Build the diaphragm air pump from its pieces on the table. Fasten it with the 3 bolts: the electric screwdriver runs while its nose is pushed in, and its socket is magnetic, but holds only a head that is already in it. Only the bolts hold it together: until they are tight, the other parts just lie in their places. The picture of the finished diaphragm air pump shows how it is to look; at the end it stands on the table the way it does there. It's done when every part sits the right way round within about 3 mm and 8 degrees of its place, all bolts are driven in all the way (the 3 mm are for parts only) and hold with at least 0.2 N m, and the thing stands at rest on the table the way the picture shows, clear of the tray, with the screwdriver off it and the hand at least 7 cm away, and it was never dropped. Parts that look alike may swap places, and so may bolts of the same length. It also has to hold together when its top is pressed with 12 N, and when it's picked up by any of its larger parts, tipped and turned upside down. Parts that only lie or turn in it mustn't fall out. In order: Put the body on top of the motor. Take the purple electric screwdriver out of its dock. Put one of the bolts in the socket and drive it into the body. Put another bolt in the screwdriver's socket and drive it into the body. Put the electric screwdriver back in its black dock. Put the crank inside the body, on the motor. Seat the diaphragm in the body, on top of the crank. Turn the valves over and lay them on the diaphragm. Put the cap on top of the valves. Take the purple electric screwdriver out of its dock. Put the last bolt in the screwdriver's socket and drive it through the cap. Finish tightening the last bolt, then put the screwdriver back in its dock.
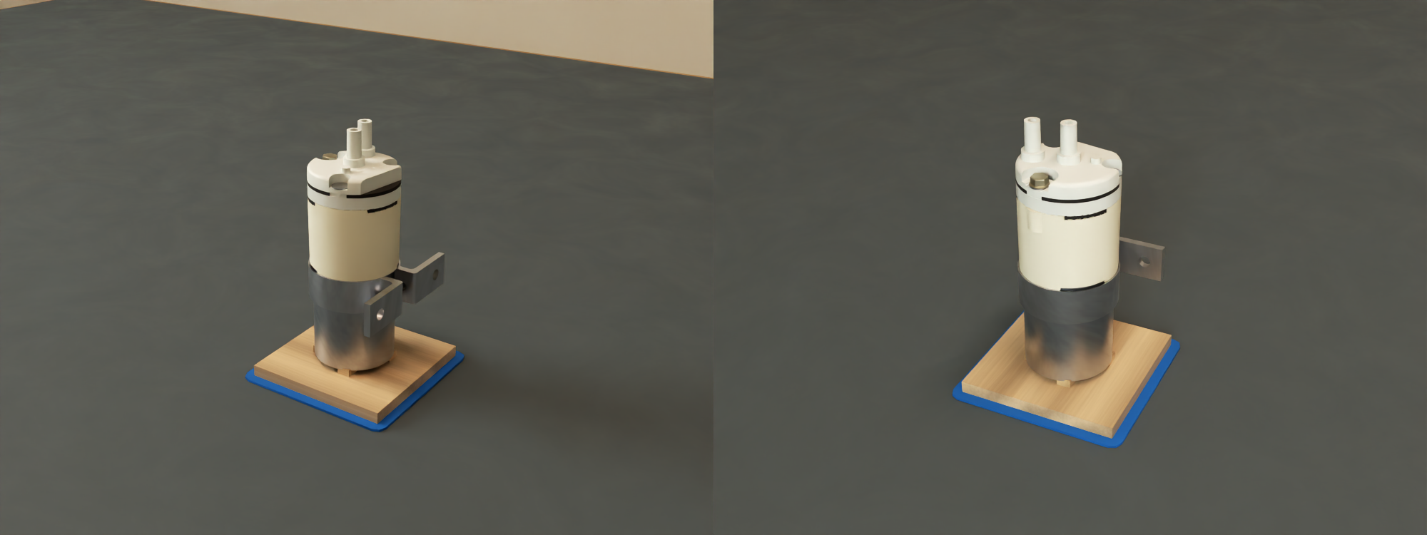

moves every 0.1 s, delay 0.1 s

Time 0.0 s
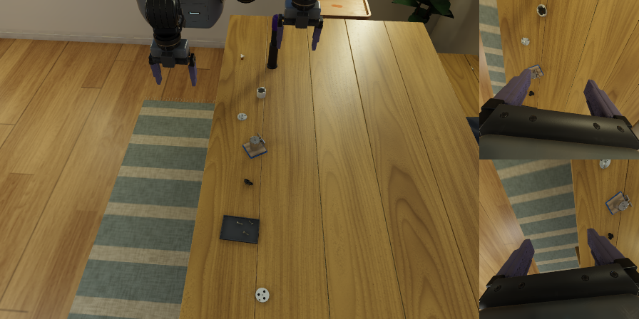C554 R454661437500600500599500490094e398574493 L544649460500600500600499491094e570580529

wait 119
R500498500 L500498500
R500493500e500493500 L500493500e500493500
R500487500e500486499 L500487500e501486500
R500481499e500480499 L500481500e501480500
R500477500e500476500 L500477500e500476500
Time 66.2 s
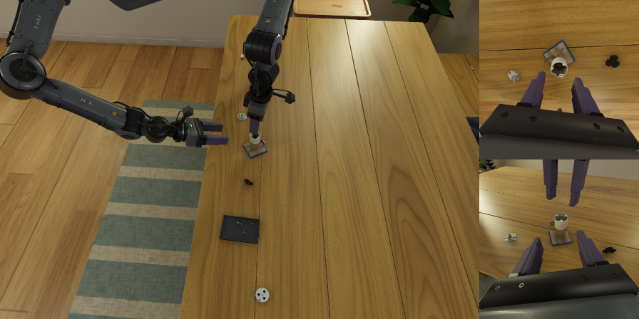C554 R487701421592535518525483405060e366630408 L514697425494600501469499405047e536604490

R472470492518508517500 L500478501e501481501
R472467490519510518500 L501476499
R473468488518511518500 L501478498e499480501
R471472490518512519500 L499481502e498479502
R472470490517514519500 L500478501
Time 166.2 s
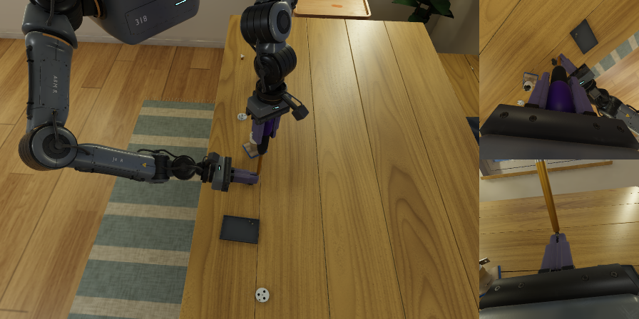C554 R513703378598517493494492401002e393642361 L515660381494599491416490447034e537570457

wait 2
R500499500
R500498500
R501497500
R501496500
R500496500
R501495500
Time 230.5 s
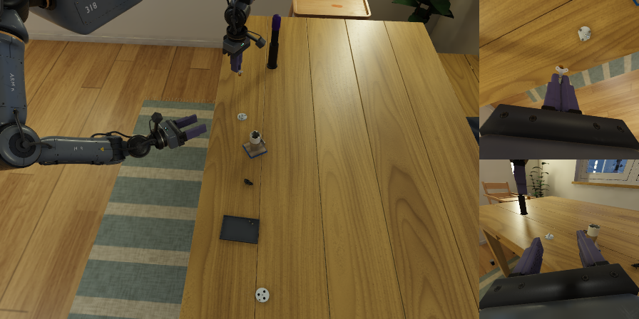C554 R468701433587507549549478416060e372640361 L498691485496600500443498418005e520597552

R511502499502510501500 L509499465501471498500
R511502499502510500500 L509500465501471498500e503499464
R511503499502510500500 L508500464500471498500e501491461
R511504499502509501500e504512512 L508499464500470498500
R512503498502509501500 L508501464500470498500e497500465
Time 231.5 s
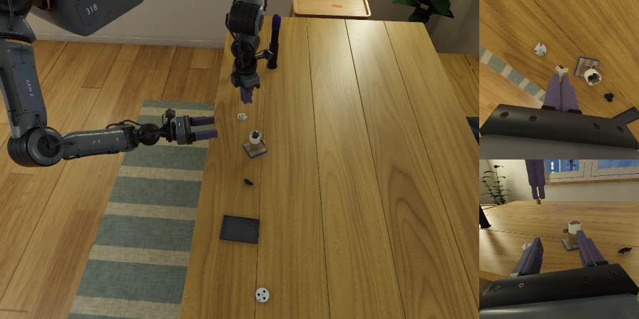C554 R481705431599505516516486402060e375655373 L507692446503600502550501414005e519593511

R511505501502509500500 L508501464499471497500
R509504499502509500500 L508502465500471497500e485500465
R511502498502510499500e506513519 L508500465499471498500e483497466
R511504499502510499500 L509502469499473498500
R511503500503510499500 L506508476499480498500
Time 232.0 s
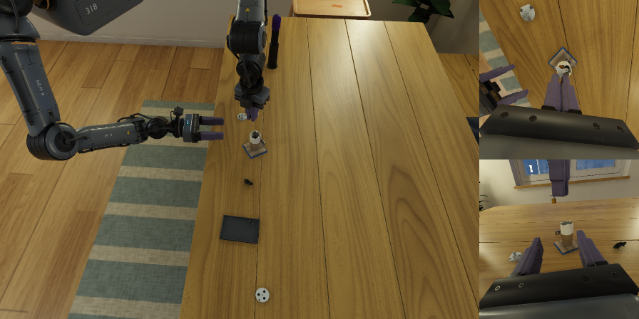C554 R487707431600504498498490400060e379663383 L511692427505600504589497454005e511592492

R509504499503509500500 L503516484499487498500
R509503499502509499500 L502522492
R510503499502509499500 L501525497
R508503501502507499500 L499521500500500500500
R505502499501505500500 L499514500
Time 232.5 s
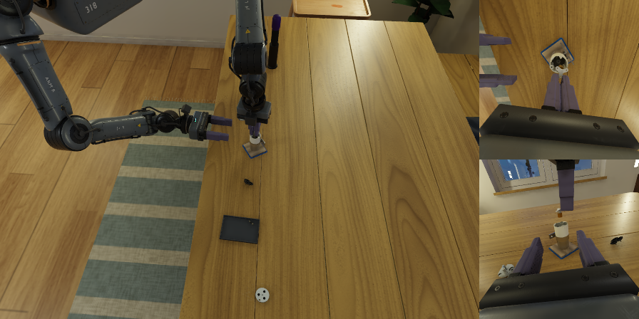C554 R493709430598503481481495402060e382669395 L512703421506600504595495469005e506600483

R502501499500503500500 L500507499
L500502500
hold
hold
L500500500
hold
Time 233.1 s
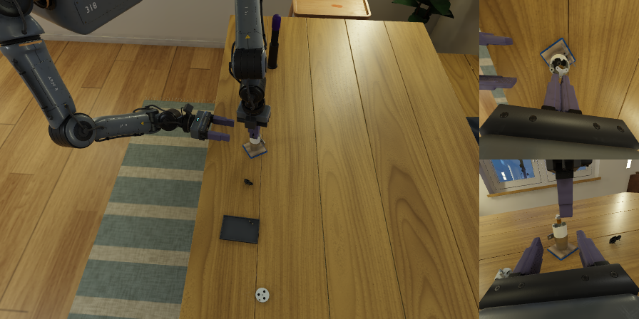C554 R494709430597503477477496403060e383670399 L512705421507600504595495469005e505602483

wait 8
L500501500
L500504500500499500500
L500508501
L499510501
L500509500
L500505500
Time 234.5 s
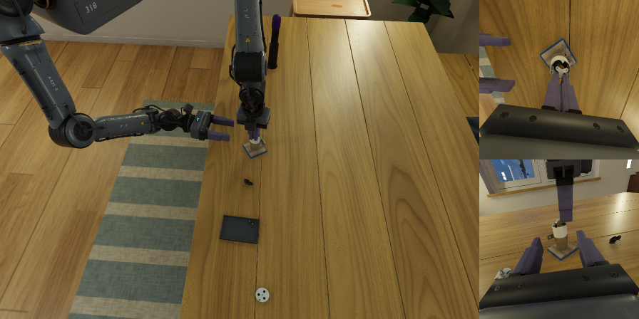C554 R494709430597503477477496403060e383670399 L512708421506600504595495470005e505604482

hold
hold
hold
Le500506501
hold
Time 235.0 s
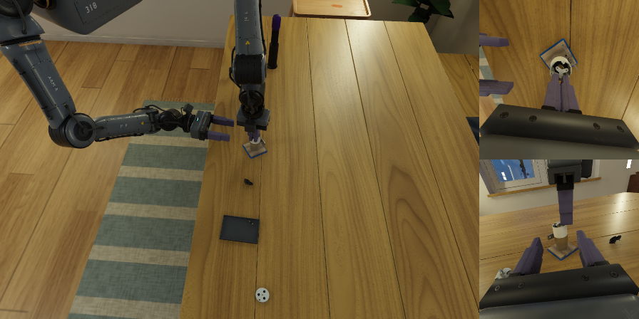C554 R494709430597503477477496403060e383670399 L512709421507600504595495470005e504605482

hold
hold
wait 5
B500499501
B500498503
B500497503
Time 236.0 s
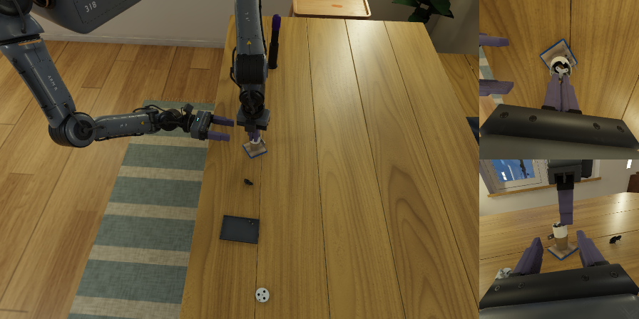C554 R494709430597503478478496403060e383670399 L512709421506600504595495470005e504607483

hold
hold
hold
hold
hold
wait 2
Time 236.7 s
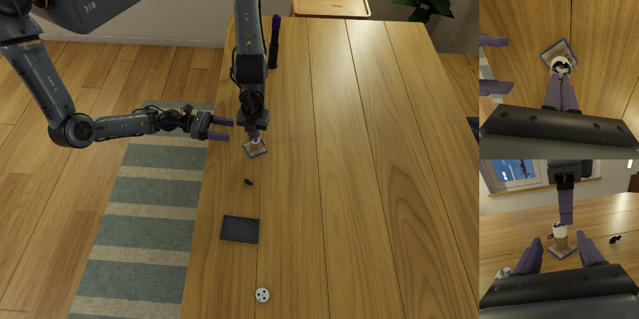C554 R493709430597503478478496403060e384670398 L512709421506600504595495470005e504607483

hold
hold
hold
hold
hold
R500501500 L500501500
R500502500 L500502500
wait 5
L500500500500500500514
L500500500500500500506
hold
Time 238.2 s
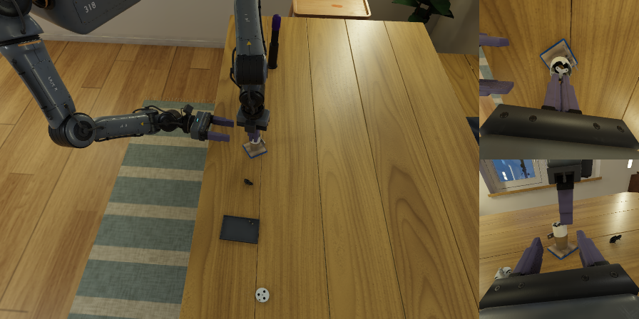C554 R493709430597503478478496403060e384670399 L512710421506600504595495470005e504607483

hold
hold
hold
L500499500
L500492500
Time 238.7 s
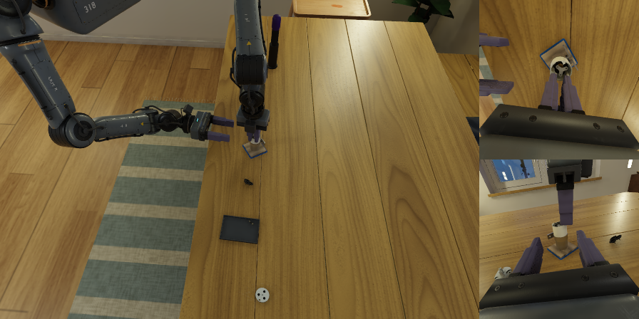C554 R493709430597503478478496403060e384670399 L512710421506600504595495470011e504607483

L500486500
L501483500
L500485500
L500491500
hold
